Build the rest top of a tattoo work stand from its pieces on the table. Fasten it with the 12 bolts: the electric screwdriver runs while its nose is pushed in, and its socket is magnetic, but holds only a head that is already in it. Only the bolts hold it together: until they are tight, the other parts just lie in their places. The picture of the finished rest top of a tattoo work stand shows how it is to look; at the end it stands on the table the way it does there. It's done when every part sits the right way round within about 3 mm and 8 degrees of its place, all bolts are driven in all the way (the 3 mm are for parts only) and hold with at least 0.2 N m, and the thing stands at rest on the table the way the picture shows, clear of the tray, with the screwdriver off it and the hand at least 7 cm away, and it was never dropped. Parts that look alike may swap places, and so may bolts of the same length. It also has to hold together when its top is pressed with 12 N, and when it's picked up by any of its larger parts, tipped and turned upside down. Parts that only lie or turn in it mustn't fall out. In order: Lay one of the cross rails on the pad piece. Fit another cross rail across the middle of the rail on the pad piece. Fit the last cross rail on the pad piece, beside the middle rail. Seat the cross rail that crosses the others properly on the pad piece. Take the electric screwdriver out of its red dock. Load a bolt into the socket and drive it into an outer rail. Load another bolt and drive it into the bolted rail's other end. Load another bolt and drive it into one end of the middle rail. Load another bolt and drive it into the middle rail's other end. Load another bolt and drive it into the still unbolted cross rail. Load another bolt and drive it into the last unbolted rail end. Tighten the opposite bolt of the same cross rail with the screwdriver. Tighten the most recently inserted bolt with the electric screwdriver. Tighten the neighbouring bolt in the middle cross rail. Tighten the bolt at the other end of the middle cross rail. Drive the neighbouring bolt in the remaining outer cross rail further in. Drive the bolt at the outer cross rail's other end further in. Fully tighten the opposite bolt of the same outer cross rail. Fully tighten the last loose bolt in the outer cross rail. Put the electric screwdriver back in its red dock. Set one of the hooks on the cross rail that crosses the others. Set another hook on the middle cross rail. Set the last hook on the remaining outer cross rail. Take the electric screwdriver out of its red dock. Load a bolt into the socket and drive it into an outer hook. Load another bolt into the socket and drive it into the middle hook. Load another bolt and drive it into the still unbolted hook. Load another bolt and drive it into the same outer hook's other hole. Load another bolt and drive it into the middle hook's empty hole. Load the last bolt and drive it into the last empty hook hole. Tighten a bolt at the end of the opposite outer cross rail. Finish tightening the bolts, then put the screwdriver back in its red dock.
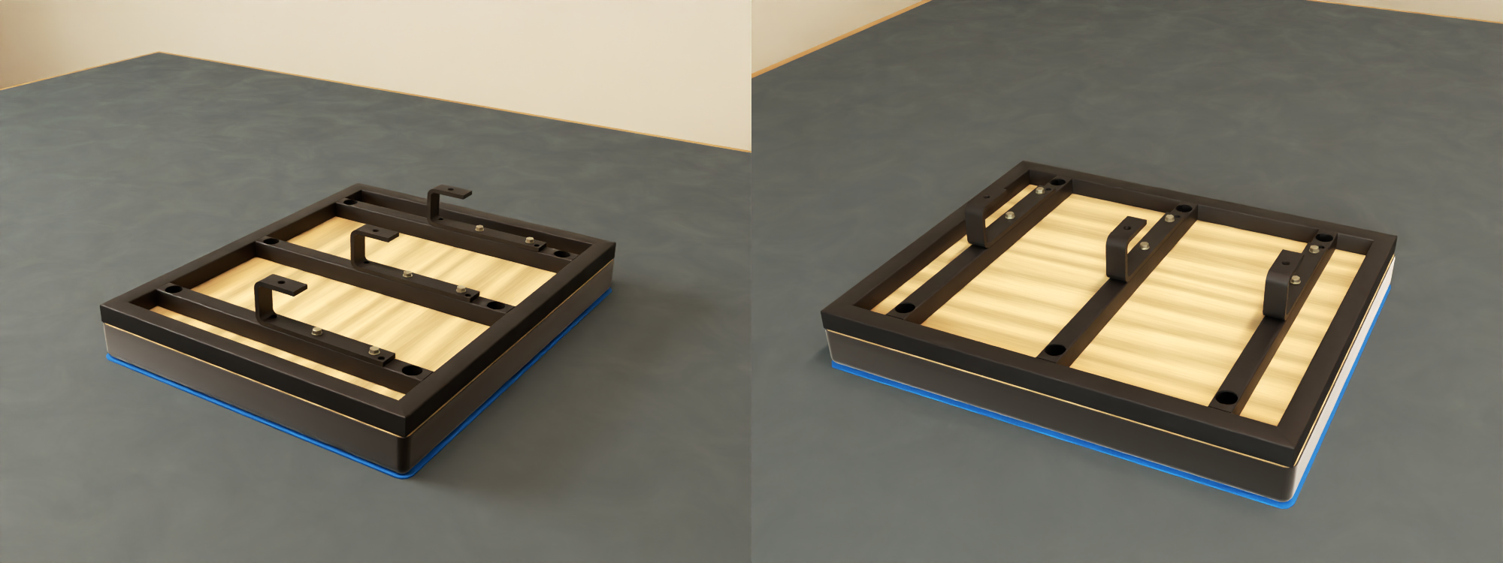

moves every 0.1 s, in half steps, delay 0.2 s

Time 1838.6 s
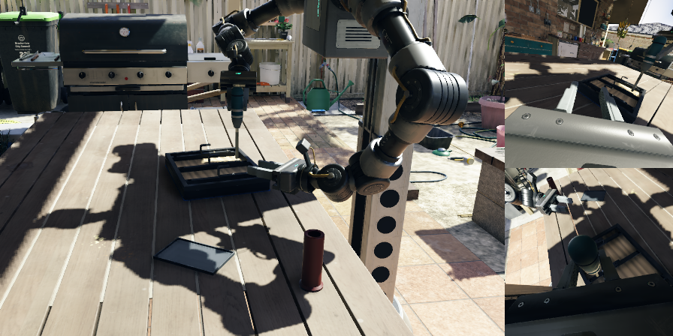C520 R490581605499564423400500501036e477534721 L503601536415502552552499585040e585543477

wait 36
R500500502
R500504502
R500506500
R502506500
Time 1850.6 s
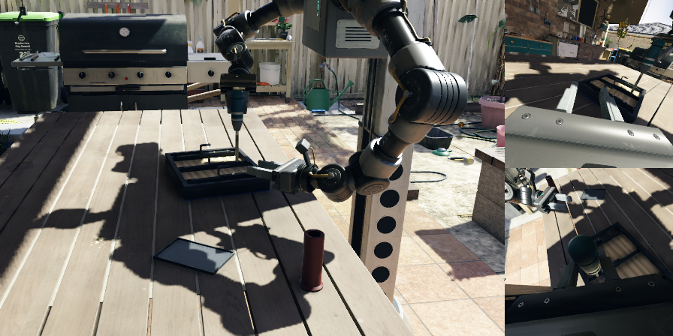C520 R490583605499564423400500501036e479536721 L502601536415502552552499585040e585543477

hold
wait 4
R500498500
R500500500
R500502500
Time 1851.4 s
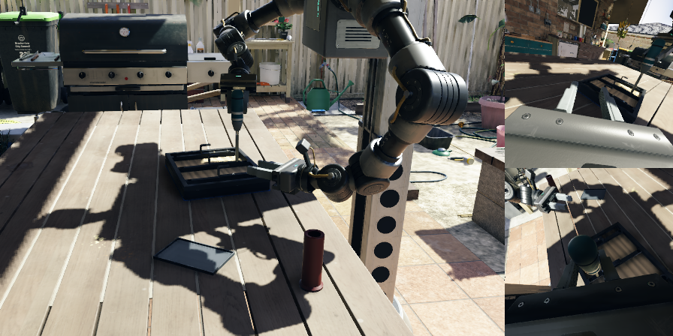C520 R490583605499564423400500501036e478535721 L503601536415502552552499585040e585543477

hold
hold
hold
hold
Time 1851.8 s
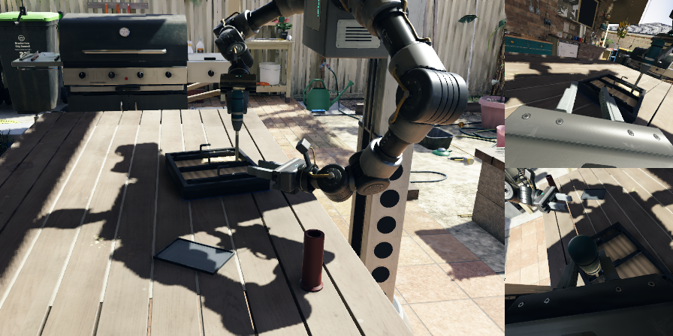C520 R490583605499564423400500501036e478535721 L503601536415502552552499585040e585543477

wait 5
R500500500
hold
hold
R502498500
hold
hold
hold
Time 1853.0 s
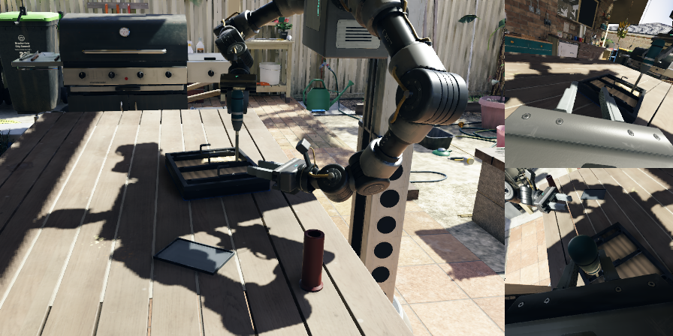C520 R490583605499564423400500501036e479536721 L503601536415502552552499585040e585543477

hold
R500498500
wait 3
R500500500
R500508500
R500510500500502500500
R500504500
R500496500500504498500
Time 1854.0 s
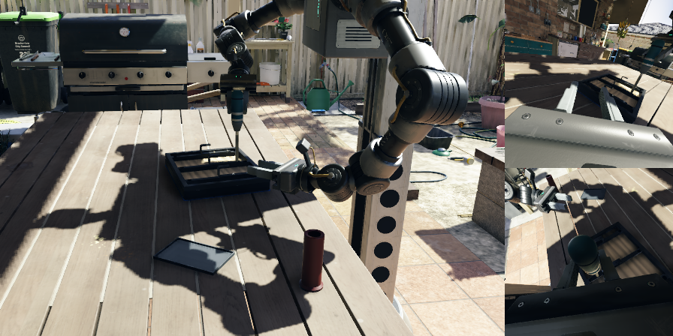C520 R490583605499564423400500501036e479536721 L503601536415502552552499585040e585543477

R498500500500500500500
hold
hold
R500502500
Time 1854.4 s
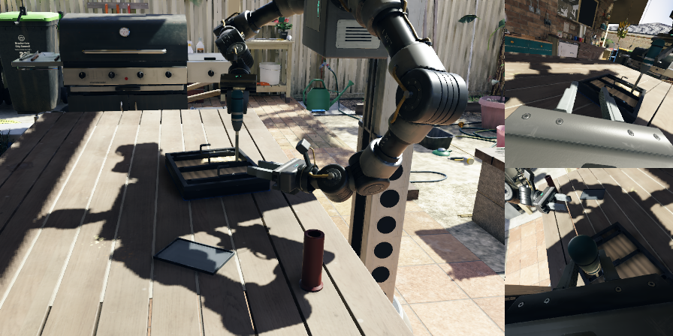C520 R490583605499564423400500501036e479536721 L503601536415502552552499585040e585543477

hold
hold
hold
R500500498500502500500
hold
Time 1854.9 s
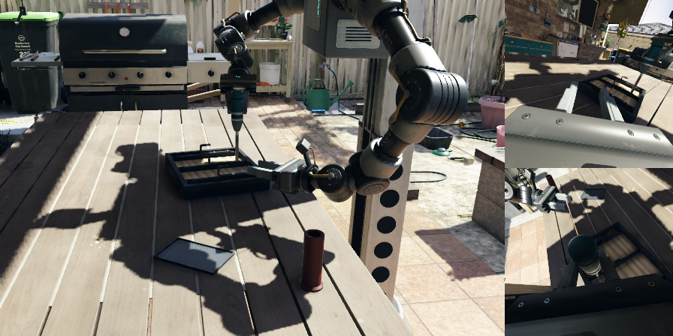C520 R490583605499564423400500501036e479536721 L503601536415502552552499585040e585543477

hold
hold
hold
hold
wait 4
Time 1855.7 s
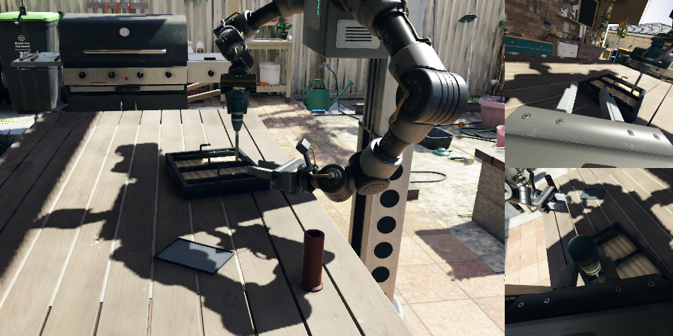C520 R490583605499564423400500502036e478536721 L503601536415502552552499585040e585543477

hold
R500494500
R500484500
R500478500
hold
R500494500
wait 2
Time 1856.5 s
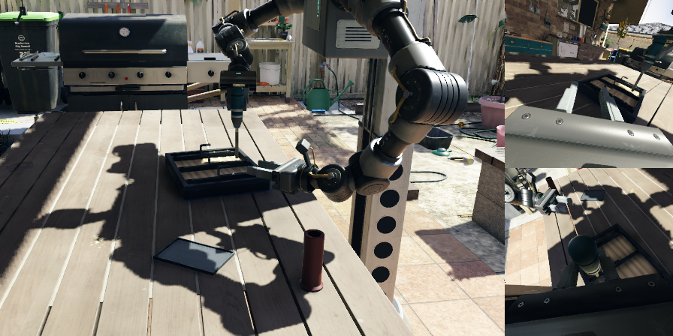C520 R490580605499564423400500502036e477534721 L503601536415502552552499585040e585543477

hold
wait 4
R500494500
R500484502
R500468502
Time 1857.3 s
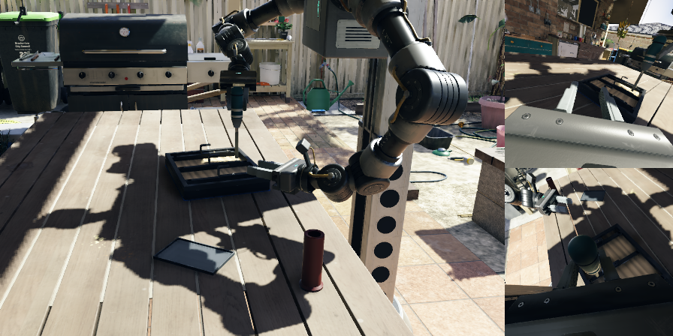C520 R489580605499564423400500502036e477534721 L503601536415502552552499585040e585543477

R499458508
R494454521500496500500
R486460542500492500500
R477474567498486500500
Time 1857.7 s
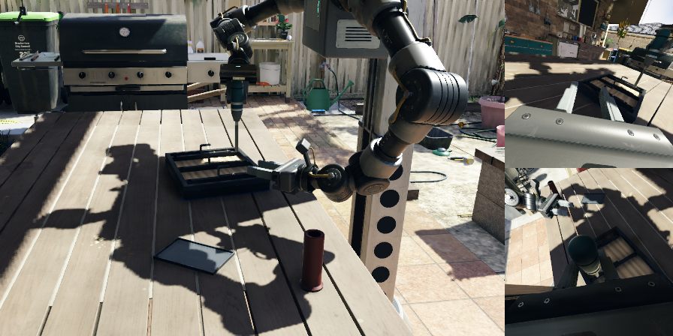C520 R489573607499564423400500501036e475528722 L503601536415502552552499585040e585543477

R473488587498484500500
R471498595498482500500e545462590
R472506585500484500500
R478518561500488500500
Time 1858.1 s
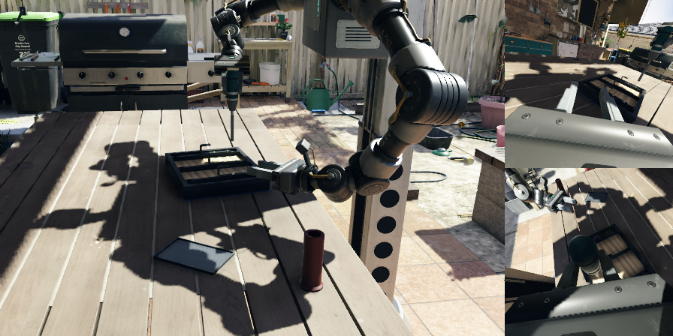C520 R484570622507563423400500491036e481520737 L503601536415502552552499585040e585543477

R488532537500492500500
R496538517
R499536506
R500524502
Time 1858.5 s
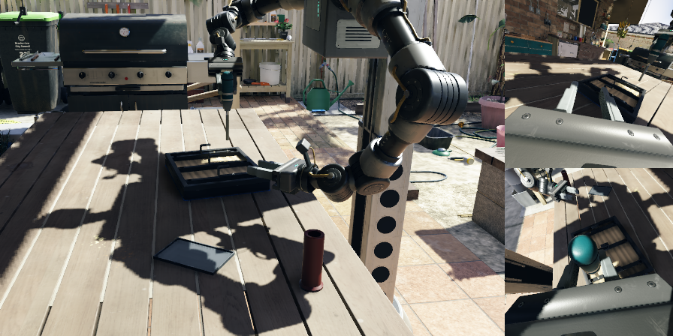C520 R481575631512563423401500485036e486520744 L503601536415502552552499585040e585543477

R500514500
hold
hold
hold
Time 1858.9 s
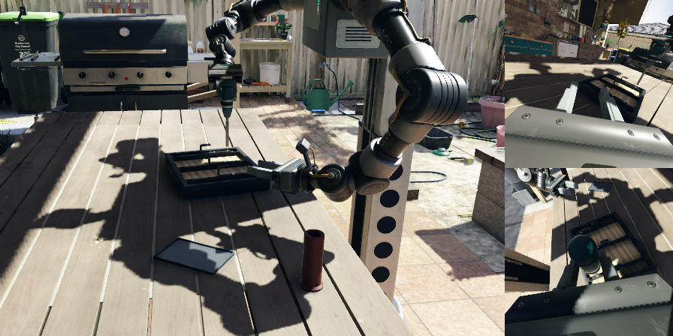C520 R481579631512563424401500485036e487522743 L503601536415502552552499585040e585543477

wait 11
R500504500
R500510500
R500516502
R502516502
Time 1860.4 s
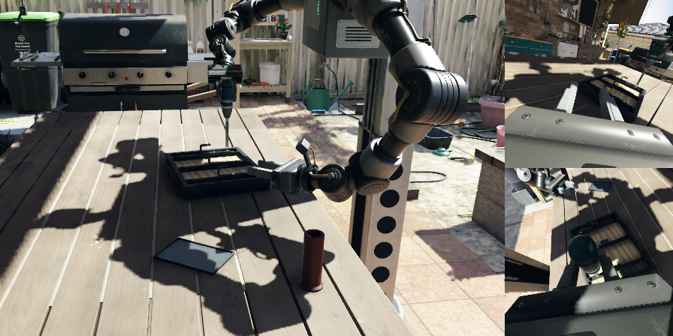C520 R481580631512563424401500485036e487523743 L503601536415502552552499585040e585543477

R502512500
hold
R500502500
hold
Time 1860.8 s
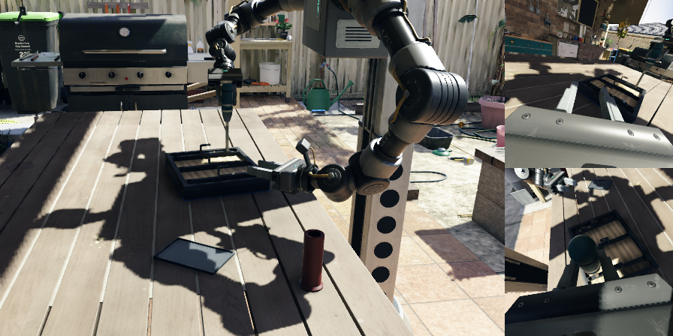C520 R481582631512563424401500485036e487524743 L503601536415502552552499585040e585543477

hold
hold
hold
hold
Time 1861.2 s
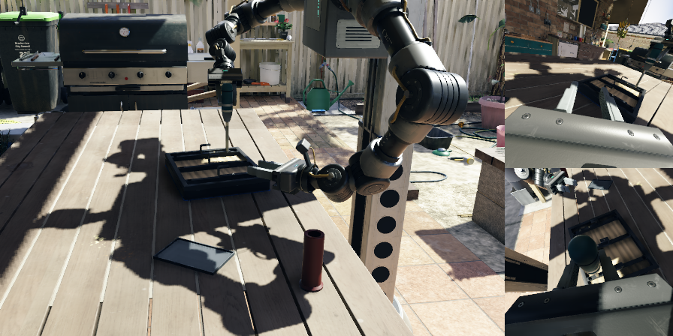C520 R481582631512563424401500485036e487524743 L503601536415502552552499585040e585543477

hold
hold
hold
R500500500
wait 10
R500500500
hold
R500498500
hold
hold
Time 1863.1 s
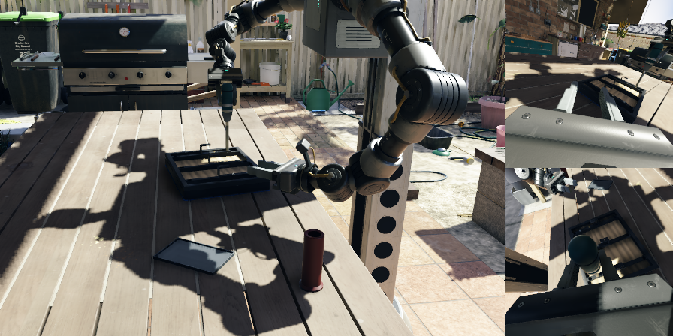C520 R481582631512563423401500485036e487524743 L503601536415502552552499585040e585543477

hold
hold
hold
hold
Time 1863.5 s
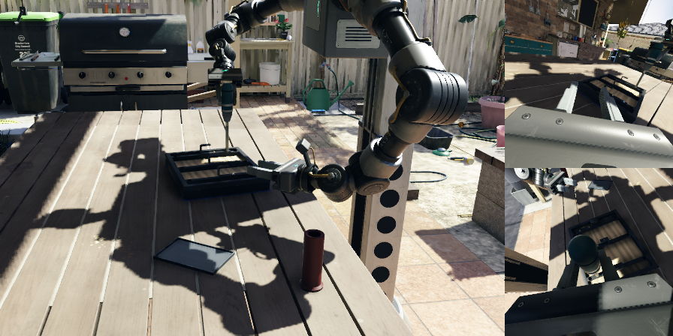C520 R481582631512563424401500485036e487524743 L503601536415502552552499585040e585543477

hold
hold
hold
R500500500
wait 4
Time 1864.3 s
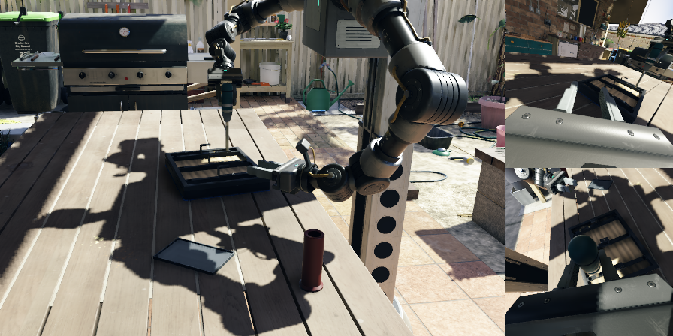C520 R481582631512563424401500485036e487524743 L503601536415502552552499585040e585543477

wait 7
R500504500
R500510500
R500506500500502500500
R500498500
R500494500500502500500
R500498500500502500500
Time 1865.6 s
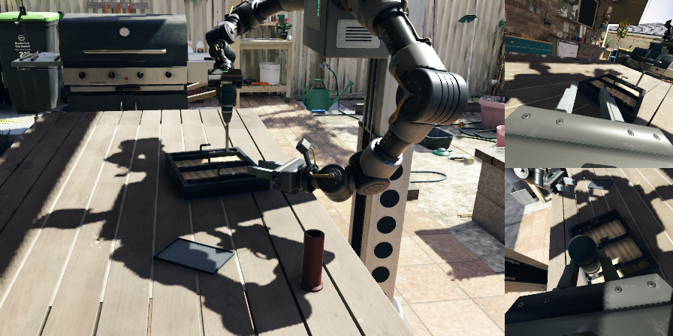C520 R481583631511563423401500485036e487524743 L503601536415502552552499585040e585543477

hold
hold
hold
hold
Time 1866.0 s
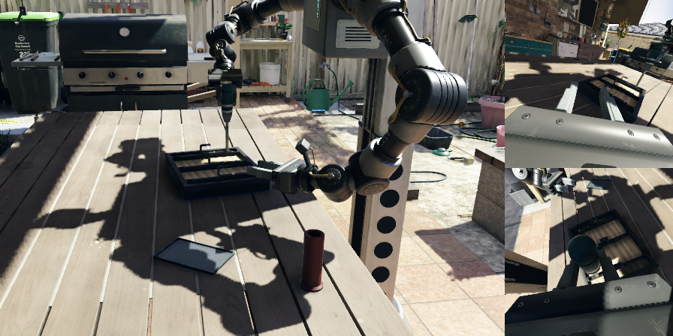C520 R481583631511563423401500486036e487525743 L502601536415502552552499585040e585543477

hold
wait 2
R502496502500498500500
hold
R502496502500498500500
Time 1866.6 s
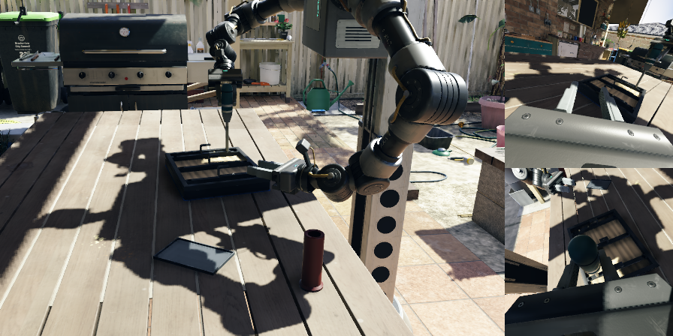C520 R481583631511564423401500486036e487524743 L503601536415502552552499585040e585543477

hold
hold
hold
hold
hold
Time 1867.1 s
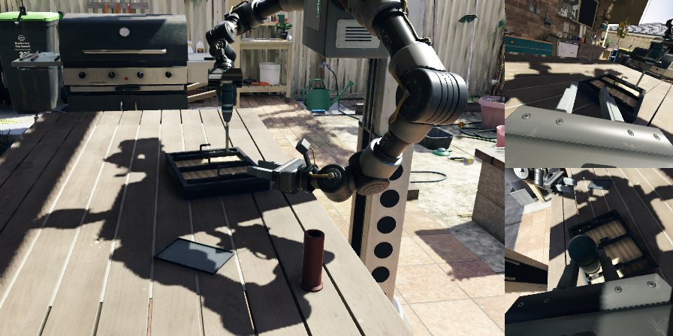C520 R481582631511563423401500485036e487524743 L503601536415502552552499585040e585543477

hold
hold
hold
R500500500
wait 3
R502498502
hold
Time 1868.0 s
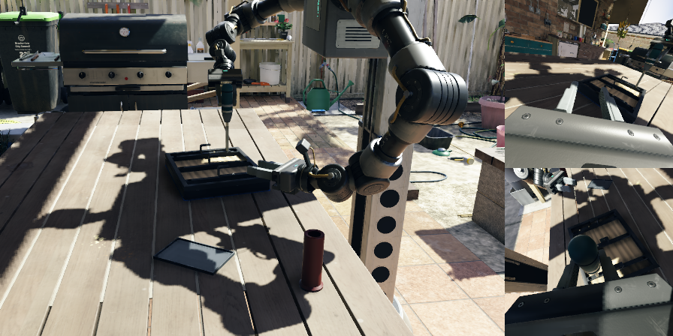C520 R481583631512564424401500485036e487524743 L502601536415502552552499585040e585543477

hold
hold
hold
hold
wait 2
